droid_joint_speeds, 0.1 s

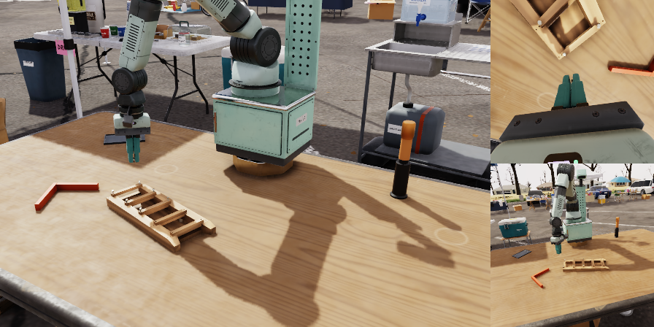R joints 15 43 -18 124 52 17 52, 347 -230 100, 6 -2 -100, 75 -66 5, 6. Camera 1232 675 616, -78 -47 -40, -52 86 0

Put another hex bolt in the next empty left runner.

[-1.40, 0.33, -0.80, -0.29, -0.40, 0.38, 1.09, 1.00]
